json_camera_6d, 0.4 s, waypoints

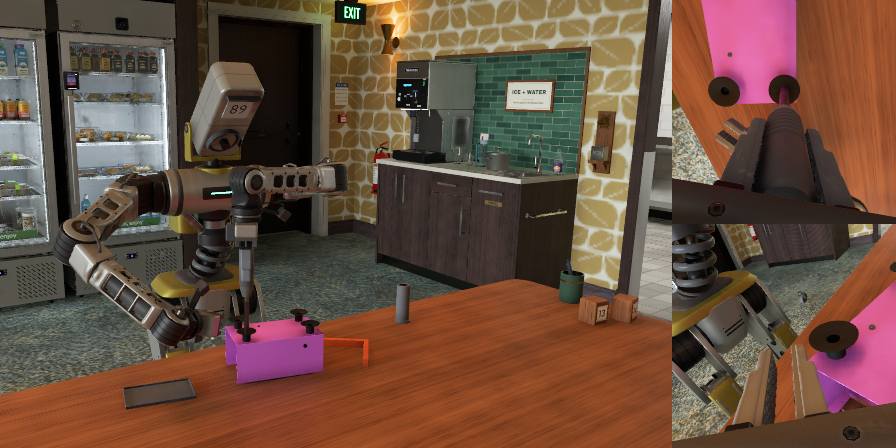R -289 219 1484, 24 4 97, 96 16 -24, 14. L -201 110 1406, -3 98 19, 12 19 -97, 32. Base. Camera 1411, 2 -98 -20
{"right": {"position": [-0.289, 0.219, 1.484], "rotation": [0.163, -0.987, -0.004, 0.958, 0.160, -0.239], "gripper": 0.014}, "left": {"position": [-0.201, 0.110, 1.406], "rotation": [0.992, 0.011, 0.123, 0.119, 0.195, -0.974], "gripper": 0.032}, "base": [0.000, 0.000, 0.000]}

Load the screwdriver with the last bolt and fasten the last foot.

{"right": {"position": [-0.289, 0.219, 1.483], "rotation": [0.163, -0.987, -0.005, 0.958, 0.159, -0.239], "gripper": 0.014}, "left": {"position": [-0.202, 0.113, 1.406], "rotation": [0.992, 0.012, 0.123, 0.119, 0.197, -0.973], "gripper": 0.022}, "base": [0.000, 0.000, 0.000]}
